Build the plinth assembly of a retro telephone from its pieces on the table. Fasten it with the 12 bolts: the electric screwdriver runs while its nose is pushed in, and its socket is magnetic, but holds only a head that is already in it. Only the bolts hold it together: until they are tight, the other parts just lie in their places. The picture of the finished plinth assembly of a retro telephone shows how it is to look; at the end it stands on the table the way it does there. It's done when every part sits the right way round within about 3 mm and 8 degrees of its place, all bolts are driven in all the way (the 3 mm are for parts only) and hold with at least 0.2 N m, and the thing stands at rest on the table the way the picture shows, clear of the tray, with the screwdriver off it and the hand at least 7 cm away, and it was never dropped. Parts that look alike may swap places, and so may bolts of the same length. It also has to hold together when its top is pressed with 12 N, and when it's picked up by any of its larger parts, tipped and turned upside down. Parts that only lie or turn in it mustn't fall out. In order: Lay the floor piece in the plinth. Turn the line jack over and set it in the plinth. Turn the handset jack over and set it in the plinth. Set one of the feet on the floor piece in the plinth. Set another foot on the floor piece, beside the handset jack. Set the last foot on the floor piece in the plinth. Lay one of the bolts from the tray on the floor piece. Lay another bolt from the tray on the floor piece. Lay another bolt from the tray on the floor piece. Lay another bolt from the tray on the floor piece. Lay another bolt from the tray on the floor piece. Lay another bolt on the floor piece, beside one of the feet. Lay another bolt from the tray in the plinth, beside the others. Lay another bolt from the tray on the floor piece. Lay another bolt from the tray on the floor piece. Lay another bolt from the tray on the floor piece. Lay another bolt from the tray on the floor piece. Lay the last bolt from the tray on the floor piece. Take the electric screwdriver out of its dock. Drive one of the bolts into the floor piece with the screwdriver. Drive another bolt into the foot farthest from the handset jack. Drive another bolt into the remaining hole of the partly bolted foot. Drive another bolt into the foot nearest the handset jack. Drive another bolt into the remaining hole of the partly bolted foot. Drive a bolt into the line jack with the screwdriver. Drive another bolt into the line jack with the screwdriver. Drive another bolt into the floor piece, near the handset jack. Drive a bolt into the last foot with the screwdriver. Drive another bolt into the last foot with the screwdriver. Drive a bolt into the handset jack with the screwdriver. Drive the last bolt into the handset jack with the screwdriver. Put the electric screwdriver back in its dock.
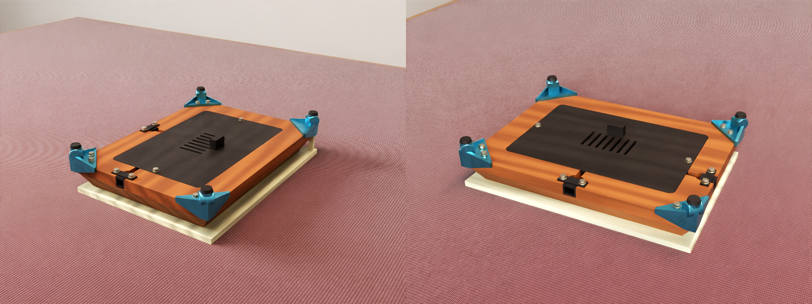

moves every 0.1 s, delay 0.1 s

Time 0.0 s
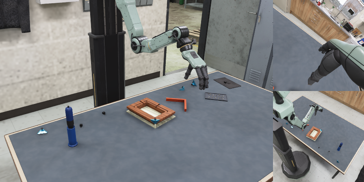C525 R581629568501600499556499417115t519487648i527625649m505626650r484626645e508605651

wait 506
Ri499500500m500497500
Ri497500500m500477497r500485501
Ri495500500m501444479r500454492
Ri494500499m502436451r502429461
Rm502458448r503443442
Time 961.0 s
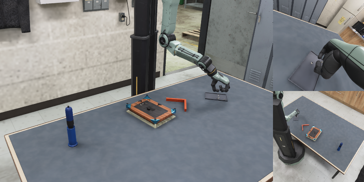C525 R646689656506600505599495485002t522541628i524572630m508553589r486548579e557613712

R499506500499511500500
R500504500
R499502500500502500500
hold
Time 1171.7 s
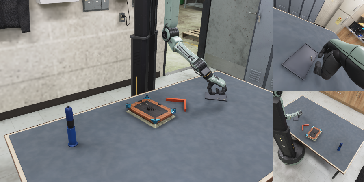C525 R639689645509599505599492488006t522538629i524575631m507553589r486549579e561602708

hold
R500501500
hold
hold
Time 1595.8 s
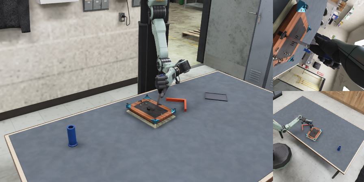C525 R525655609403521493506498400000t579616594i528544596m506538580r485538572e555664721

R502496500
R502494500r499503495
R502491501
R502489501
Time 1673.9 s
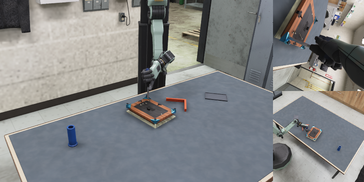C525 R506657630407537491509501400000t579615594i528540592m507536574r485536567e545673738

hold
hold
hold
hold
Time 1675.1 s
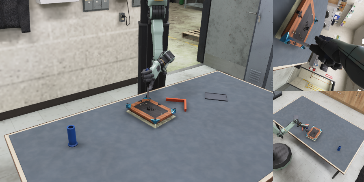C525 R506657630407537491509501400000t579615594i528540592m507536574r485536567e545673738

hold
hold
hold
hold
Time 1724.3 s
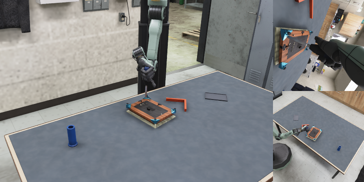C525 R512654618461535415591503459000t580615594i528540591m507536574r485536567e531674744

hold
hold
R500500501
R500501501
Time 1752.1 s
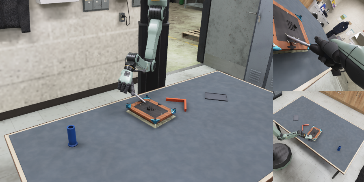C525 R482682624472594483488479403000t580615594i528539590m507536573r485535565e526671735

R510499497
R511499496
R511499496
R512498496
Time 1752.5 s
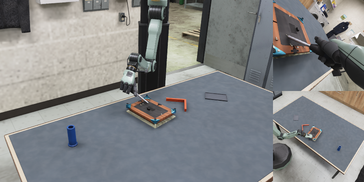C525 R487682623472594483488479403000t580615594i528539590m507536573r485535565e527671734

R513498497
R512498497
R511499497
R506499498
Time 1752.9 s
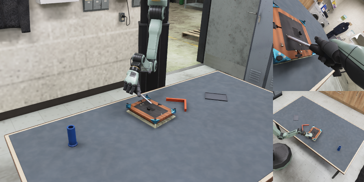C525 R492681621471594483488479403000t580615594i528539590m507536573r485535565e529671734

hold
hold
hold
hold
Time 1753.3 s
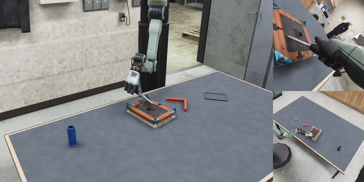C525 R493681621472594483488479403000t580615594i528539590m507536573r485535565e529671734

hold
hold
hold
hold
hold
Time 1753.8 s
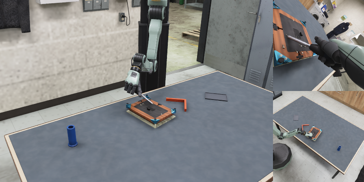C525 R493681621472594483488479403000t580615594i528539590m507536573r485535565e529671734

hold
hold
hold
hold
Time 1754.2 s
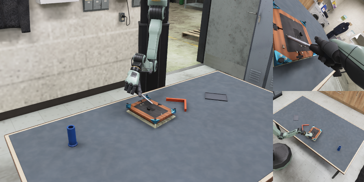C525 R493681621471594483488479403000t580615594i528539590m507536573r485535565e529671734

hold
hold
hold
hold
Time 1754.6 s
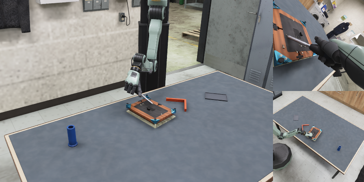C525 R493681621471594483488479403000t580615594i528539590m507536573r485535565e529671734

hold
hold
hold
hold
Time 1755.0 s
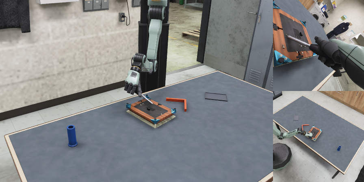C525 R493681621472594483488479403000t580615594i528539590m507536573r485535565e529671734

hold
hold
hold
hold
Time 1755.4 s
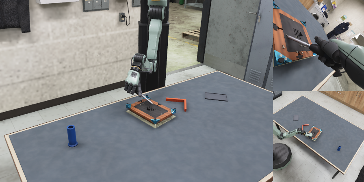C525 R493681621471594483488479403000t580615594i528539590m507536573r485535565e529671734

hold
hold
hold
hold
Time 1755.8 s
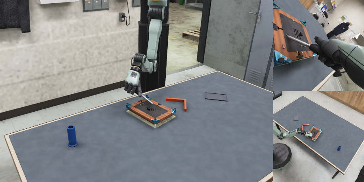C525 R493681621472594483488479403000t580615594i528539590m507536573r485535565e529671734

hold
hold
hold
hold
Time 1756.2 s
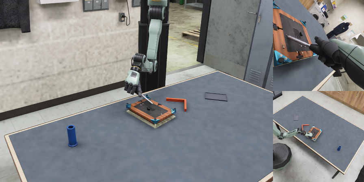C525 R493681621471594483488479403000t580615594i528539590m507536573r485535565e529671734

hold
hold
hold
hold
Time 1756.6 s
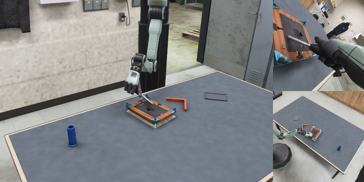C525 R493681621471594483488479403000t580615594i528539590m507536573r485535565e529671734

hold
hold
hold
hold
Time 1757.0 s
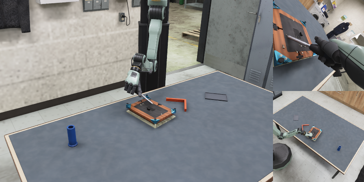C525 R493681621471594483488479403000t580615594i528539590m507536573r485535565e529671734

hold
hold
hold
hold
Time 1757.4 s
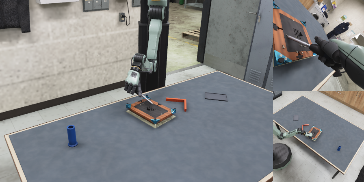C525 R493681621472594483488479403000t580615594i528539590m507536573r485535565e529671734

hold
hold
R501499500
R505498499
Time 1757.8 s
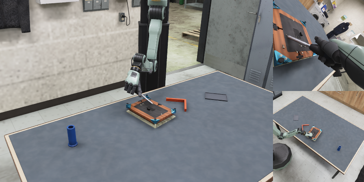C525 R493681621471594483488479403000t580615594i528539590m507536573r485535565e529671734

R509498499500501500500
R510499499500502500500
R510499499
R509498498500501500500
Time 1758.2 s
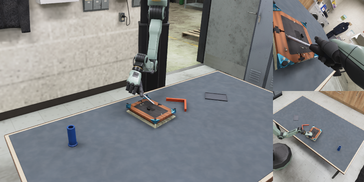C525 R496681620471594483486479403000t580615594i528539590m507536573r485535565e531671734

R507497498501500501500
R505495499501500502500
R505493499501500503500
R506490498502500506500
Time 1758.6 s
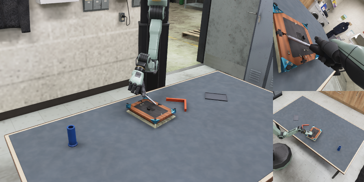C525 R499680620469594484486479403000t580615594i528539590m507536573r485535565e532671733

R506488497504500509500
R508487497504500510500
R509486497504500511500
R511484496505500512500
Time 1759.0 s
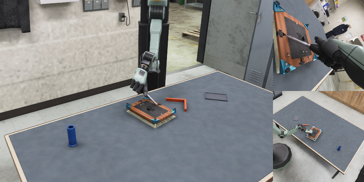C525 R501676619458590489489482402000t580615594i528539590m507536573r485535565e535669729

R513483495505500514500
R514482495506500515500
R516481495506500516500
R518481494506500516500
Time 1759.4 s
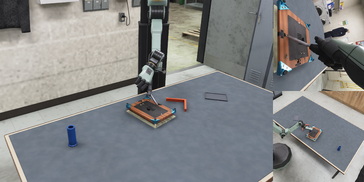C525 R506669617440580495492488401000t580615594i528539590m507536573r485535565e540667724

R519481494506500517500
R519483494507500517500
R520484493507500516500
R520485490507500516500
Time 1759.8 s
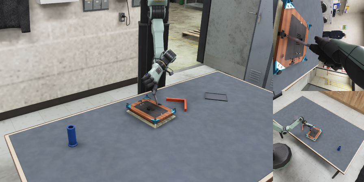C525 R513660615421561502494496400000t580615594i528539590m507536573r485535564e547663718

R520487489508499515500
R520490489508499514500
R519492491507499513500
R514494493505499510500
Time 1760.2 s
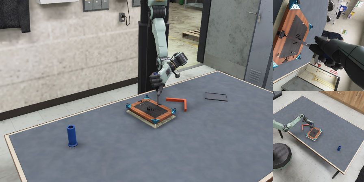C525 R521654610409540508494506400000t580615594i528539590m507536573r485535564e554659712

R509496495503499506500
hold
R501499500
R500499500500500499500
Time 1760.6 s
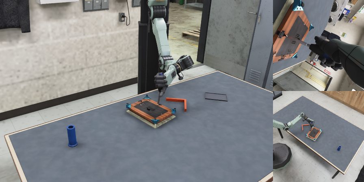C525 R525652608405529509494511401000t580615594i528539590m507536573r485535564e558656710

hold
hold
hold
hold
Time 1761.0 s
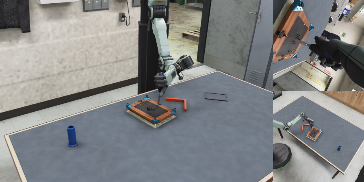C525 R525652608405529509494511401000t580615594i528539590m507536573r485535564e558656709

hold
hold
hold
hold
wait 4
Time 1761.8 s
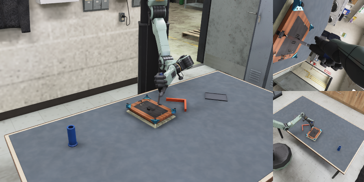C525 R525652608405529509494511401000t580615594i528539590m507536573r485535564e558656709

hold
hold
hold
hold
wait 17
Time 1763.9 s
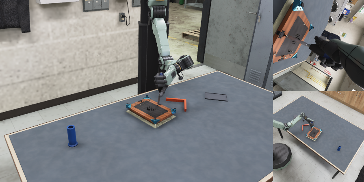C525 R525652608405529509494511401000t580615594i528539590m507536573r485535564e558656709

hold
hold
hold
hold
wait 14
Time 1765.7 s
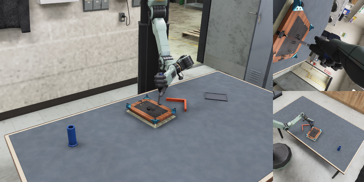C525 R525652608405529509494511401000t580615594i528539590m507536573r485535564e558656709

hold
hold
hold
hold
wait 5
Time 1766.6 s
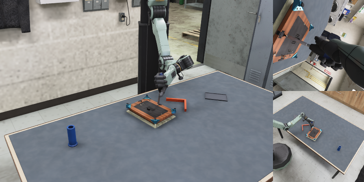C525 R525652608405529509494511401000t580615594i528539590m507536573r485535564e558656709

hold
hold
hold
hold
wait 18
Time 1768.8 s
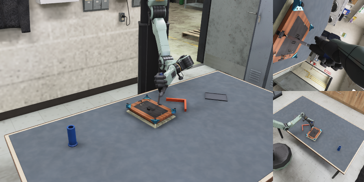C525 R525652608405529509494511401000t580615594i528539590m507536573r485535564e558656709

hold
hold
hold
hold
hold
hold
Rr500504495
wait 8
R500496501
R500491502500501499500
R502489505498503497500
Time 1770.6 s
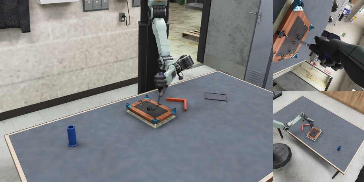C525 R525652608405529509494511401000t580615594i528539589m507536573r485535564e558656709

R504491509495505496500
R505497511495506495500
R504502510496506495500
R502503507497504497500
